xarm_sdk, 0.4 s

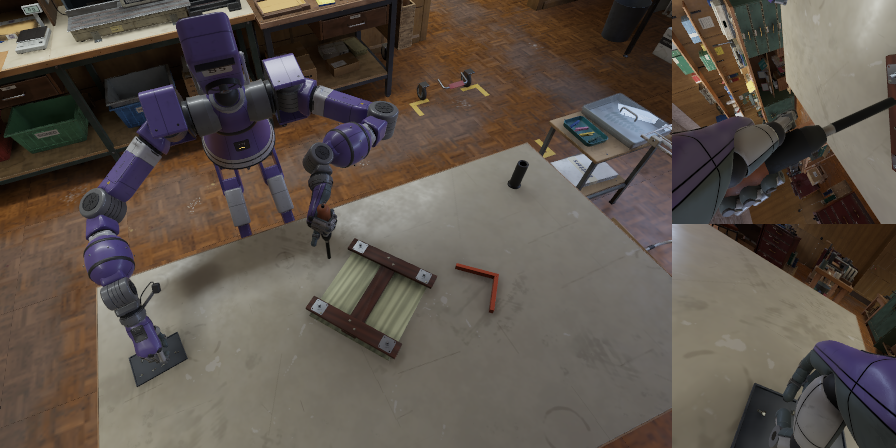R 614 -388 35, -1 10 -99, 100 3 0, 3, tips 18 34 106, 18 60 108, 7 43 74, -10 40 66. L 622 154 311, 85 40 -33, -39 92 9, 0, tips 66 -96 79, 21 -30 73, 5 -26 65, -11 -25 60. Base. Camera 1178 -22 1119, -59 18 -79, 35 93 -5
right.set_servo_cartesian([613.9, -387.8, 35.2, -179.8, -5.7, 92.0])
right.set_gripper_position(24)
right.move_thumb(17.8, 34.2, 106.5)
right.move_index(18.0, 60.5, 107.8)
right.move_middle(6.6, 43.3, 73.7)
right.move_ring(-9.8, 40.0, 65.8)
left.set_servo_cartesian([622.1, 153.6, 311.0, 165.4, 69.9, -170.5])
left.set_gripper_position(0)
left.move_thumb(65.6, -95.6, 78.6)
left.move_index(21.4, -29.6, 72.7)
left.move_middle(5.5, -25.7, 65.3)
left.move_ring(-10.7, -25.0, 60.2)
base.move(0.0, 0.0, 0.0)

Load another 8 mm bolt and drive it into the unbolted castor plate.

right.set_servo_cartesian([613.7, -369.3, 9.0, -179.7, -5.7, 89.0])
right.set_gripper_position(0)
right.move_thumb(17.8, 40.8, 103.3)
right.move_index(19.3, 53.8, 105.0)
right.move_middle(6.6, 43.3, 70.7)
right.move_ring(-9.8, 40.0, 62.8)
left.set_servo_cartesian([621.8, 153.5, 311.6, 165.7, 69.6, -170.2])
left.move_thumb(64.3, -96.3, 79.8)
left.move_index(21.4, -29.6, 68.6)
left.move_middle(5.7, -28.9, 60.6)
left.move_ring(-10.8, -28.0, 55.3)
base.move(-0.3, 0.2, 0.0)
